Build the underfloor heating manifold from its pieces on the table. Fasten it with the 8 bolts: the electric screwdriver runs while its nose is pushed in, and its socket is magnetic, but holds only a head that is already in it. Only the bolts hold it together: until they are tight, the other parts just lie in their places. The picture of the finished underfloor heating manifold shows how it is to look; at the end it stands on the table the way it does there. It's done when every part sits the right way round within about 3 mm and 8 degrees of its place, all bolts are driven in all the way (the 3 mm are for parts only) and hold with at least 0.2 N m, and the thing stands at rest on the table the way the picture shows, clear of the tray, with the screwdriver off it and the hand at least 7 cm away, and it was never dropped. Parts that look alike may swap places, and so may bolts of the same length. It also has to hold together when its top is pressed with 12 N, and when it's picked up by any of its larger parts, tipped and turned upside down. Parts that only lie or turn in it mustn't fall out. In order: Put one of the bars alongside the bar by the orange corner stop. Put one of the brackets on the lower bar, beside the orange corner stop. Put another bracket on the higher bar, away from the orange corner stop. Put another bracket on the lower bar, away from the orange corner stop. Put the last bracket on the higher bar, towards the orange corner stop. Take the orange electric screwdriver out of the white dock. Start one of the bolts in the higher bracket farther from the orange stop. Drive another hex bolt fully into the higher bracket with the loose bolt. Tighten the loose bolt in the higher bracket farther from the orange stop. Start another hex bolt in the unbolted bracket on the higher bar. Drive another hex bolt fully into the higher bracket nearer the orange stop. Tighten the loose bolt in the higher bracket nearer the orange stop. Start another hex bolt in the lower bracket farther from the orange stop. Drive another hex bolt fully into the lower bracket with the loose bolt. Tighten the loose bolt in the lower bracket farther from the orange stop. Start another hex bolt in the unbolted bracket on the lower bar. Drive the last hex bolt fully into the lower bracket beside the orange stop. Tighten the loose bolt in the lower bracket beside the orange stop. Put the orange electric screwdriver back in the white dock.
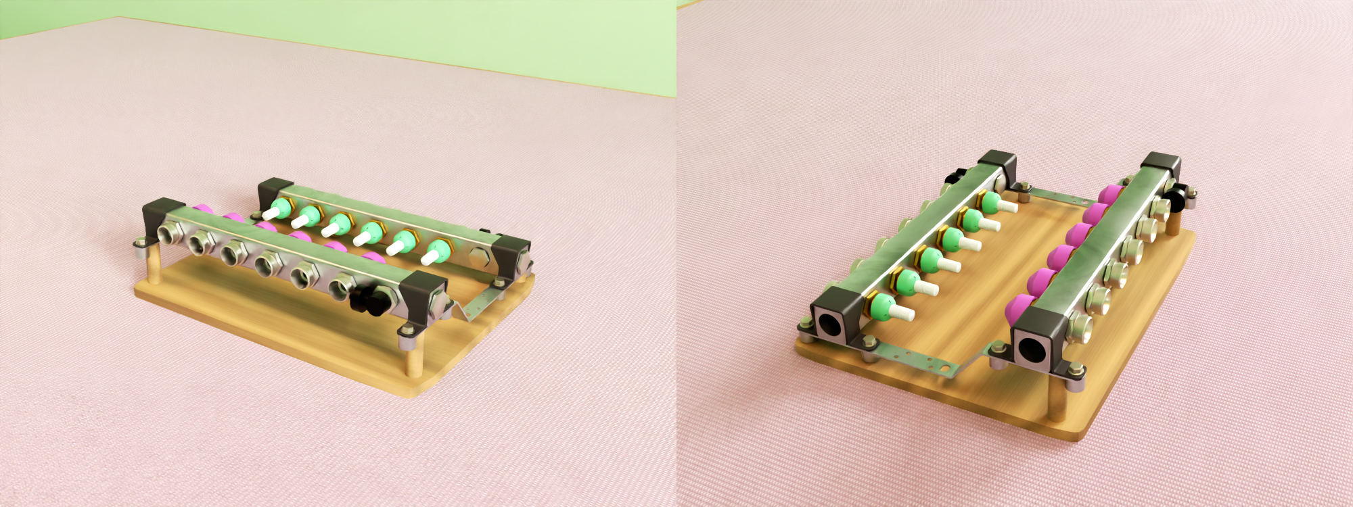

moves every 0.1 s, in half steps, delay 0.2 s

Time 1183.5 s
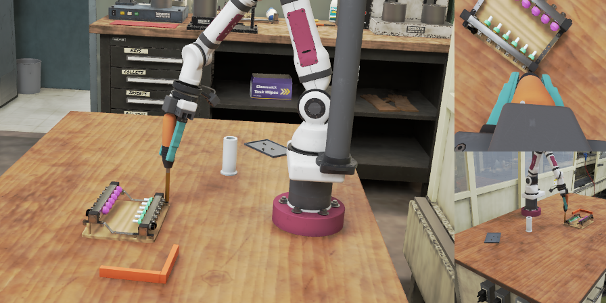C518 R468627624475596485453501588032

hold
R502492499500502500500
R502492499500504500500
R500494500500504500500
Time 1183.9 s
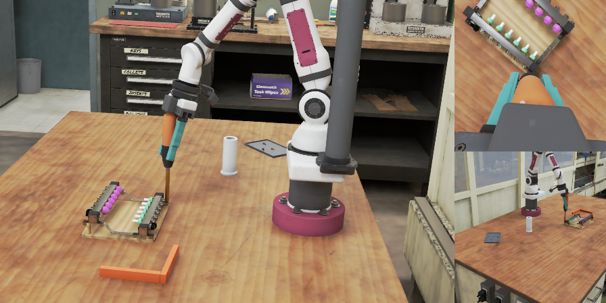C518 R468626624475596485450501586032

hold
R500496500
hold
R500498500
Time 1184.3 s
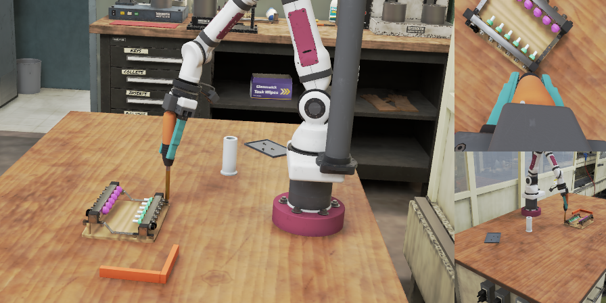C518 R468625624475596485452501588032

hold
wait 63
R500492500
R501484502
R500474507500502500500
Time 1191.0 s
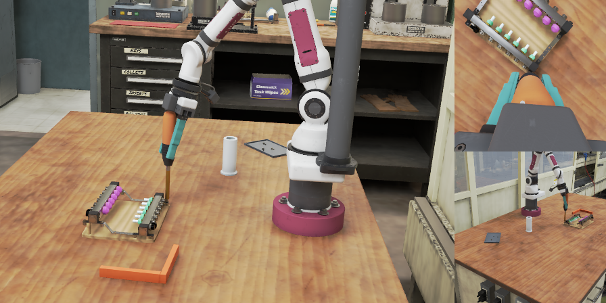C518 R468625624475596485452501588032

R500466516500506500500
R504464533500512500500
R507468554500518500500
R510476578500524500500
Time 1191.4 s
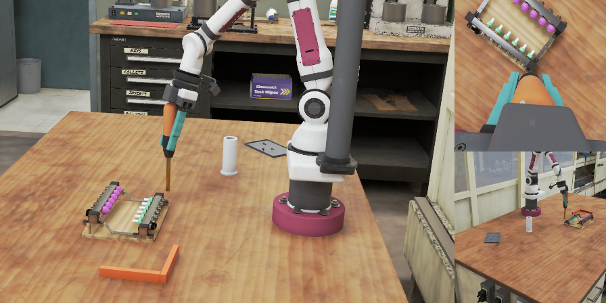C518 R469619627474596486455501590032

R515484597502530499500
R521490607502534499500
R526494611502536499500
R529496609502536499500
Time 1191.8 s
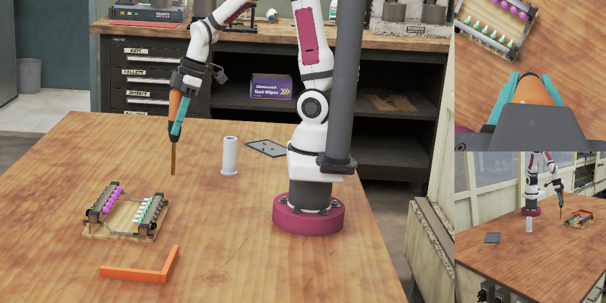C518 R471615645472595490474502596032

R534498606503534498500
R539500605503534498500
R543500605502534499500
R546504606502534499500
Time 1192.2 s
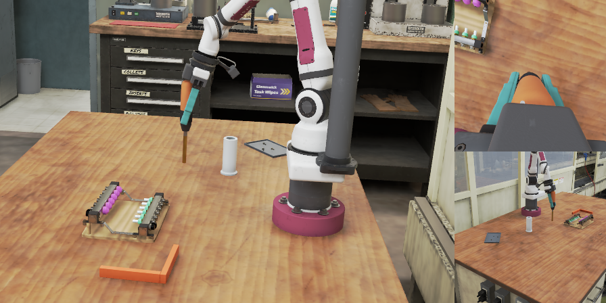C518 R478614667471596497497502600032

R548508605502532499500
R553508601503532498500
R560506602503532498500
R563508600502532499500
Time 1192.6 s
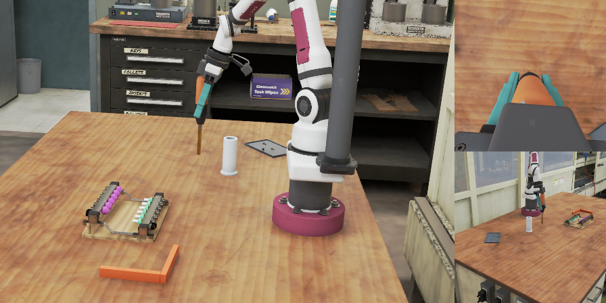C518 R488616688471596504520502598032

R564510597502532499500
R566512593502532499500
R570512591503532498500
R573512589503532498500
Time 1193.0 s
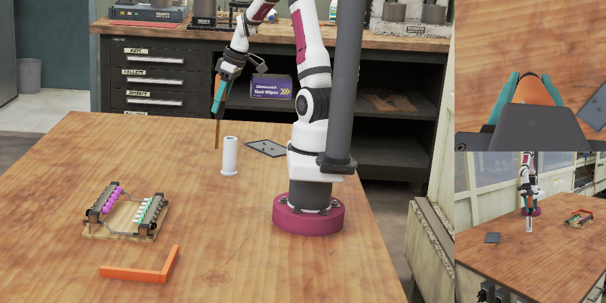C518 R500618708473596510541502591032

R574512586502530499500
R576514582502530499500
R580514577502530499500
R585518574503530498500
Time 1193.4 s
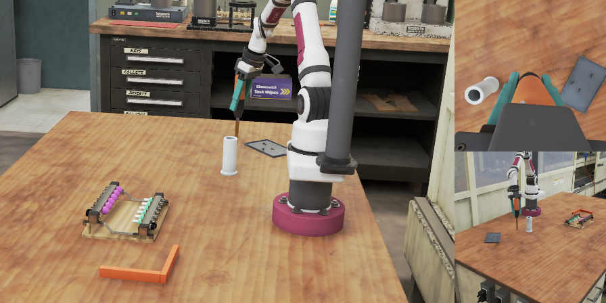C518 R515620725476596515559502580032

R586520572502530499500
R578520562502528499500
R566516551502522499500
R548512536503516498500
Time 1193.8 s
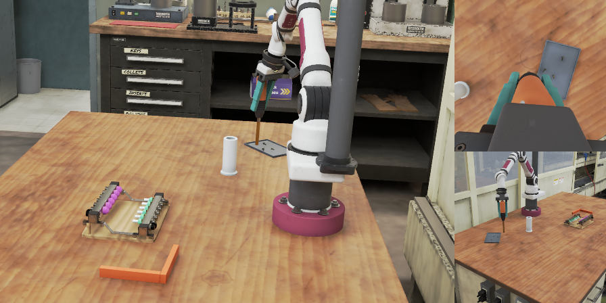C518 R532624740479596520574502567032

R529508524502510499500
R515502512502506499500
hold
hold
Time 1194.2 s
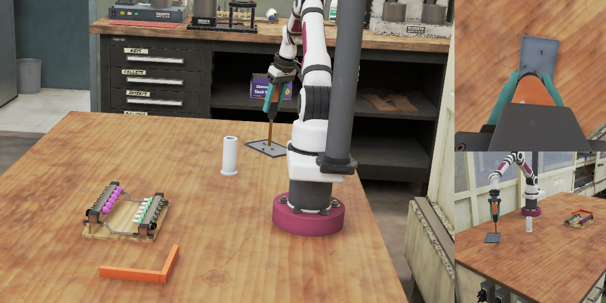C518 R539626745482596522580501560032

hold
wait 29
R502500503
R506504506
R509506511
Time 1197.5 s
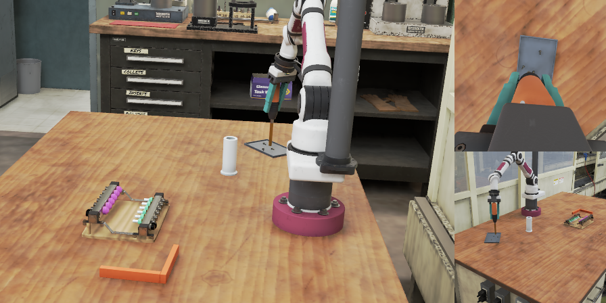C518 R539626745482596523580501560032

R510508513
R509508511
R506510506
R504506502500498500500
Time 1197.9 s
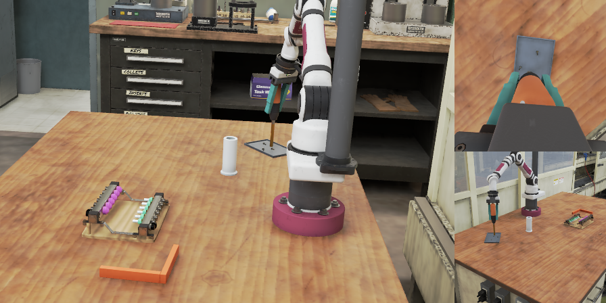C518 R541628747482596522580501560032

R503504498500492500500
R510502494500478500500
R517502490500464500500
R525502487499450498500
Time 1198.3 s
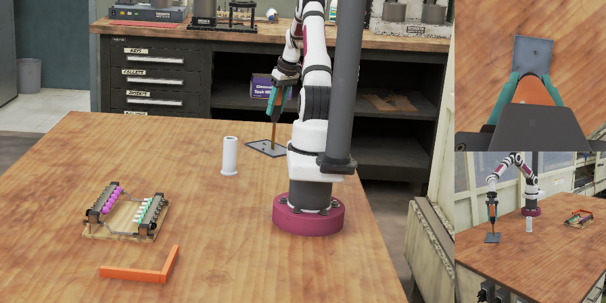C518 R541629748481596522577501563032

R530502484499444498500
R532502483500440500500
R534502484500440500500
R534502484499442498500
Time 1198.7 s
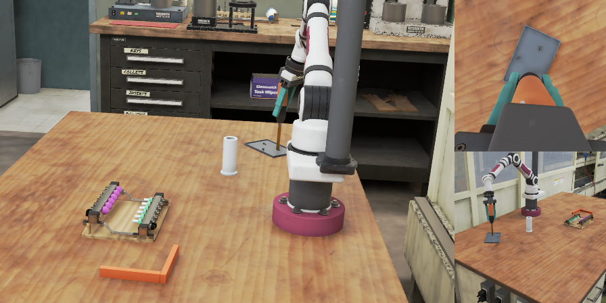C518 R547629745474596514550501586032

R530502484501446497500
R520502487500458500500
R514502492500474500500
R508502498499488498500
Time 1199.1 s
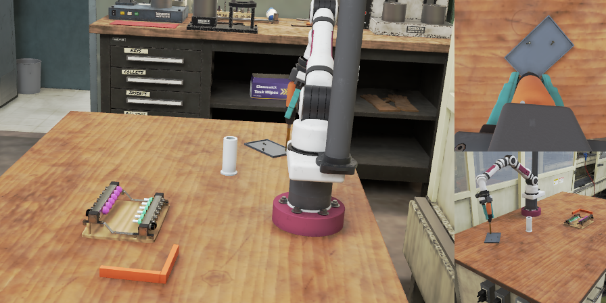C518 R553629741471596503512500599032

hold
hold
hold
hold
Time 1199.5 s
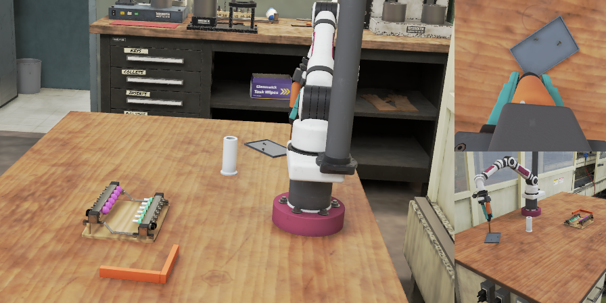C518 R554629741470595500504501600032

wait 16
R502500499
R504500500
R507500500
R508500502500504500500
R508500502502512499500
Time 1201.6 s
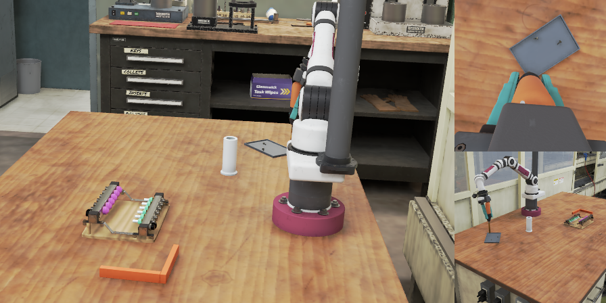C518 R555629741470596500504501600032

R507500503501520497500
R506500501499528498500
R503498501499530498500
R502496499499524498500
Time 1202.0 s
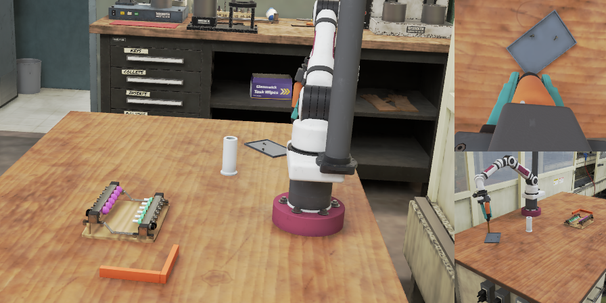C518 R556629741470595505517500599032

R499492498498512497500
R492488498500504493500
R482486497503502482500
R465492493507500465500
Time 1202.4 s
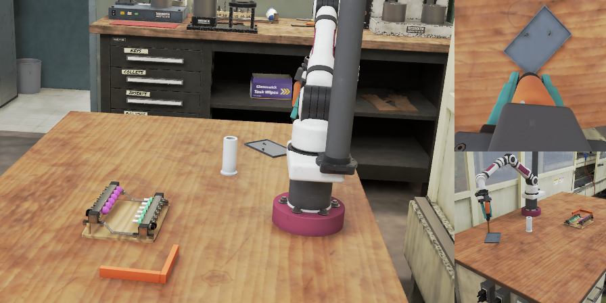C518 R556628741474596508528499596032

R454498490511500453500
R447504490513500448500
R445510491514500447500
R445516494515498444500
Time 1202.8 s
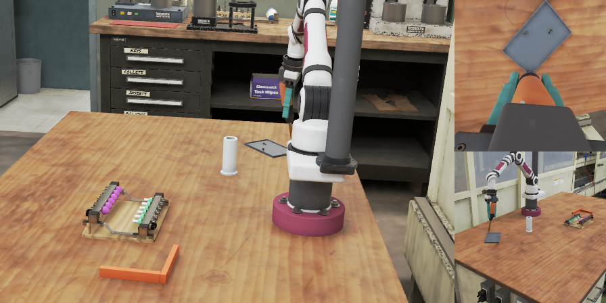C518 R548628739504599515526485595032

R447524495514498442500
R450530495514500442500
R455530495516500446500
R467524497513500459500
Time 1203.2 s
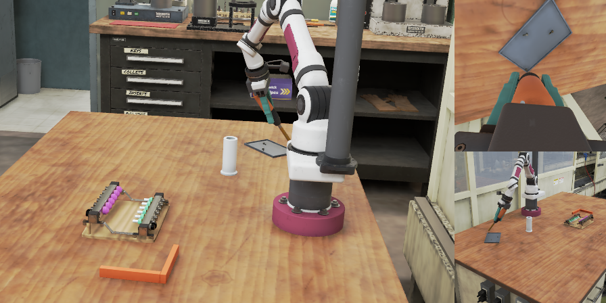C518 R538633738542587525515466593032

R480516498508500474500
hold
hold
hold
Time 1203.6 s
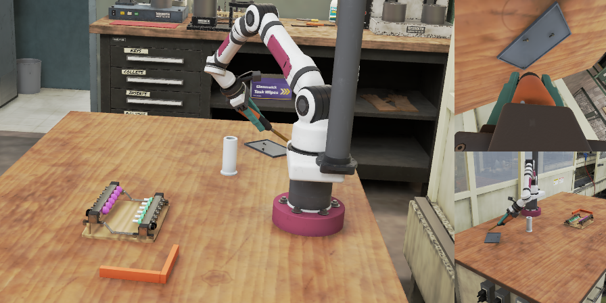C518 R533637738560574530507458591032

hold
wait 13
R500498500502500499500
R499502498501500497500
R498508497
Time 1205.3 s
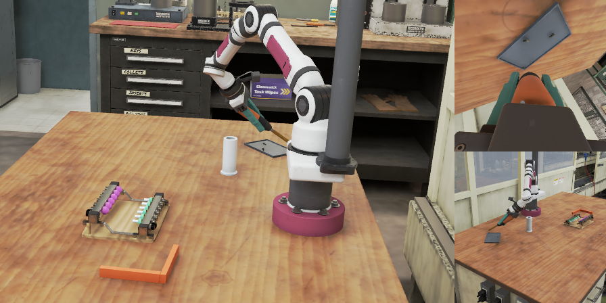C518 R533636738560574530507458590032

R497514495501500494500
R497518495502500492500
R498522492502500492500
R496522493502498492500
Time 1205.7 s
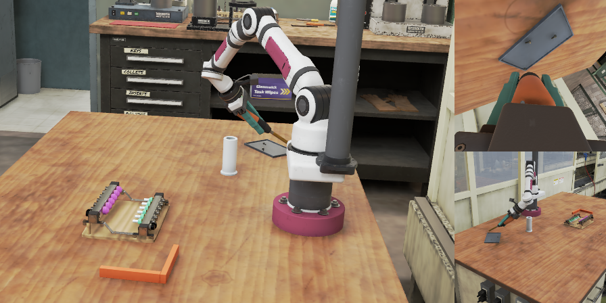C518 R533639737563572530506457590032

R496524493502498492500
R497522495502500492500
R500518496503500493500
R501512497503500493500
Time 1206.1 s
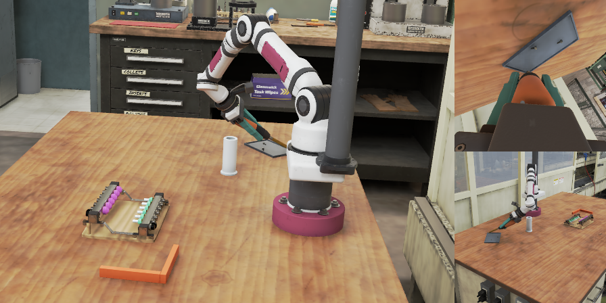C518 R532644736567567532502456590032

R502510499501500494500
R503508501499500494500
R504506502492496495500
R503504501483492496500
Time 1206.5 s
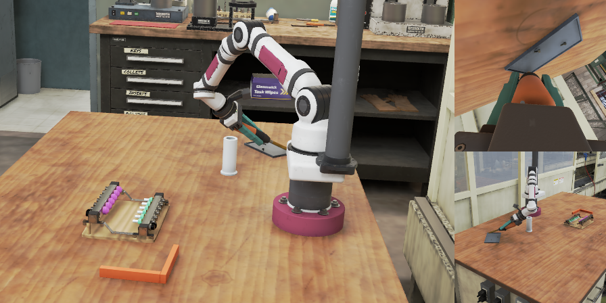C518 R533646736570563533500454589032

R504502500468486494500
R504502500454478490500
R505502497443474488500
R505502497439472485500
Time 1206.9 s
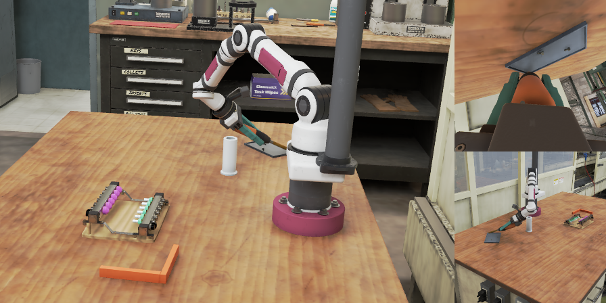C518 R533647735571565526489474596032

R505502497439470485500
R507502496439470485500
R504500495441472487500
R502500496446476488500
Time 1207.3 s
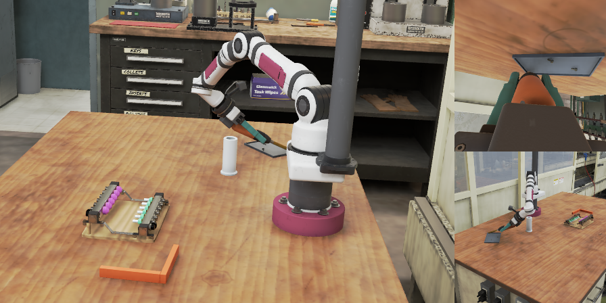C518 R534647735574565514468517593032

R501502497460482492500
R502502499476490496500
R500502500499500503500
R500502500520510509500
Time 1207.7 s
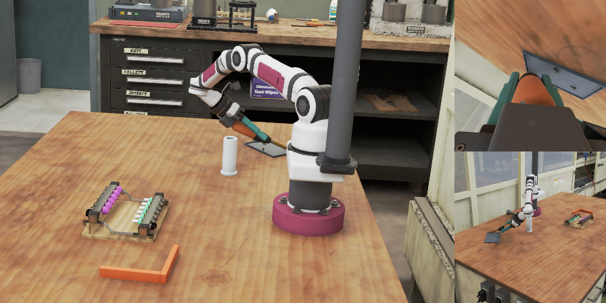C518 R534647734578562505459545579032

R501502502539520514500
R499502503552526515500
R499502503558530518500
R500502504560530517500
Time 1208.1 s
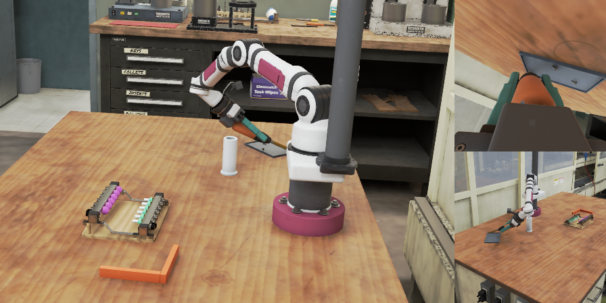C518 R534647735575565512466521592032

R502500503558530518500
R502500503557530517500
R501500502554528516500
R501500502546524514500
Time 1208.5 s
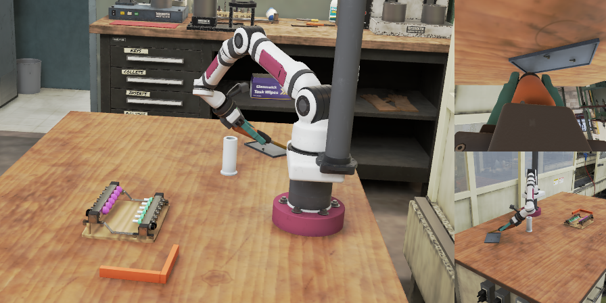C518 R533647735571565526486478596032

R501500502527516509500
hold
R502502499485496498500
R502502499465484493500
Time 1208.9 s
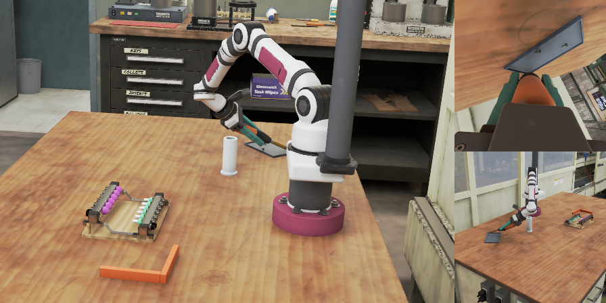C518 R533647736570563532498456590032

R502502496449478489500
R502502496442474486500
R502502496439472485500
R502500496439472485500
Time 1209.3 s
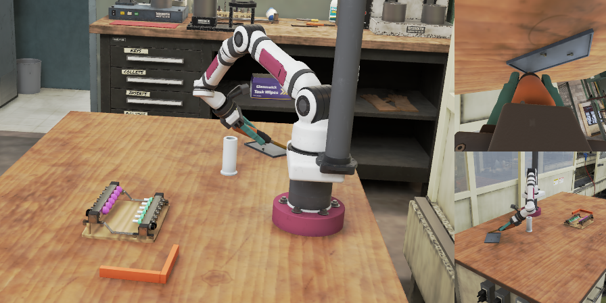C518 R533647735572566523482486597032

R502500496446476488500
R503500498457480491500
R503500498472486493500
R502498499
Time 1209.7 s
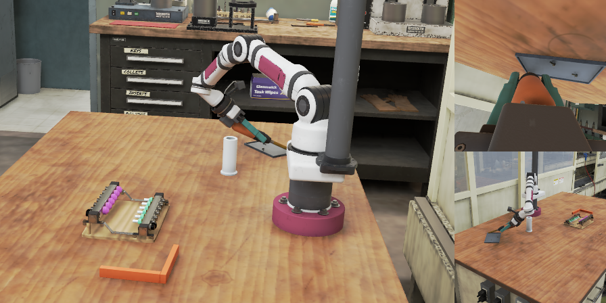C518 R534647735575565511466524591032

R497496499496498500500
R494494501
R490490504499502503500
R490484506503502505500
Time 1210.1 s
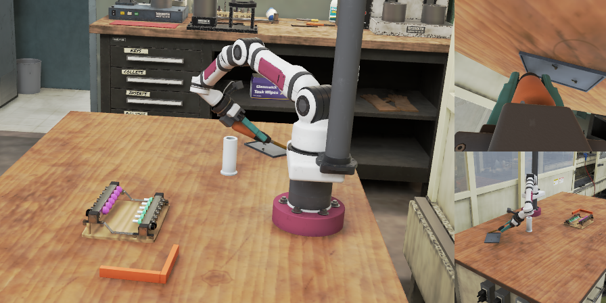C518 R533646734575565509463530588032

R489478513505504509500
R488476519507506512500
R489478516507506512500
R493482511505504509500
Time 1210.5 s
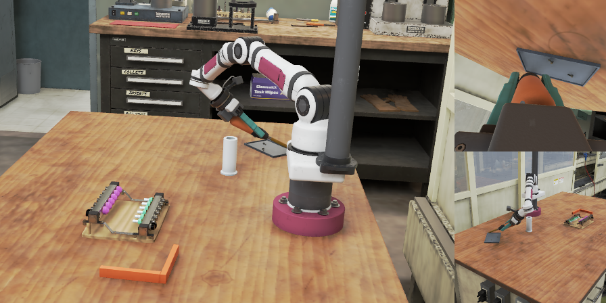C518 R531643737572569509464525590032

R497490507503502505500
hold
hold
hold
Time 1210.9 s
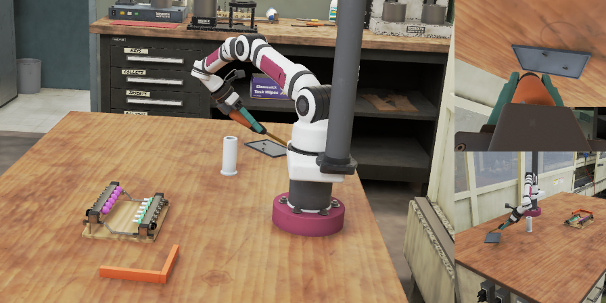C518 R530641738569572509465521591032

hold
hold
hold
hold
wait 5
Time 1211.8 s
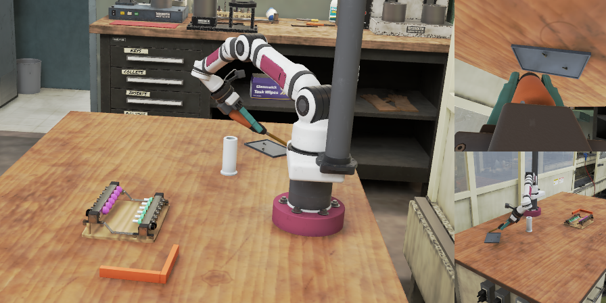C518 R530641738569572509465521591032

hold
hold
hold
hold
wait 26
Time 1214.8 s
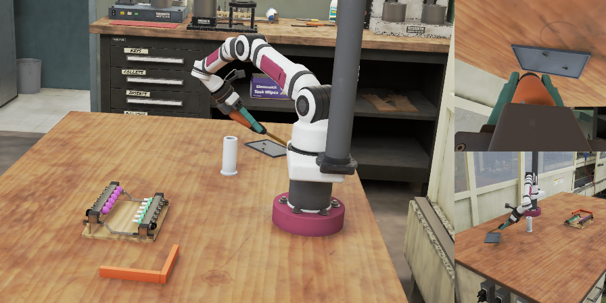C518 R530641738569572509465521591032

hold
hold
hold
hold
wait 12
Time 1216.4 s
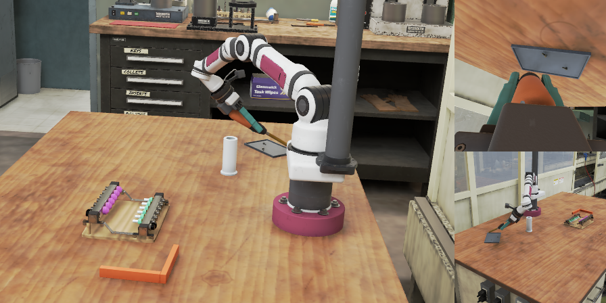C518 R530641738569572509465521591032

hold
R497498499
R490494495499498503500
R481490488500496504500
R465482474501494509500
R448476461500492512500
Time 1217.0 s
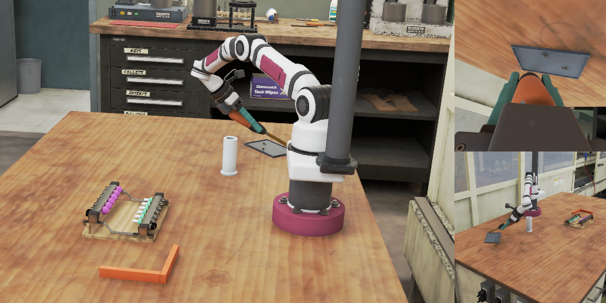C518 R529640738568573510464521591032

R433470447499490517500
R424466434498488520500
R421464429498486520500
R422466426497486518500
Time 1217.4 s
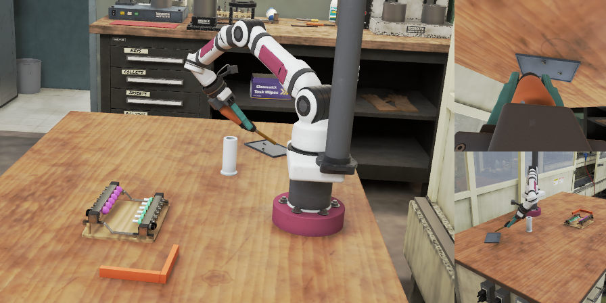C518 R518635729560579515456517588032

R426468426495488519500
R430472423495488522500
R430472421492486521500
R433470417492486521500
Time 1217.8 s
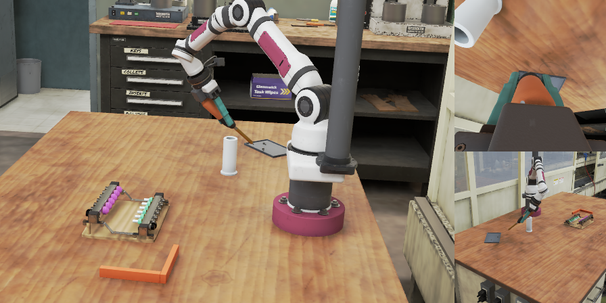C518 R502629714546586519445511583032

R435472413489484521500
R438478411489484521500
R442480409488484522500
R443480406486484523500
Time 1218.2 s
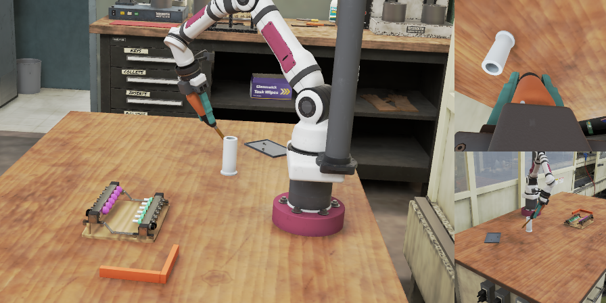C518 R489624697531593519435506576032

R446480404485484521500
R449480402484484519500
R451480397481482519500
R454480394481482519500
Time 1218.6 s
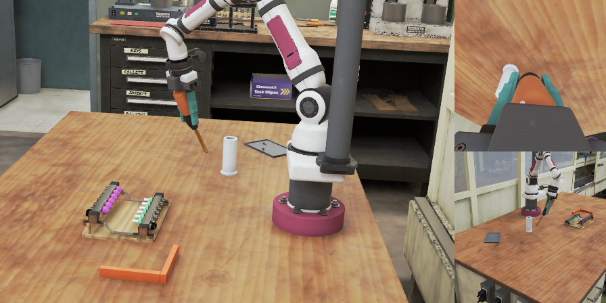C518 R477620678515598514427502568032

R458484392478482518500
R461490390475482517500
R465496390475480517500
R468500391473480517500
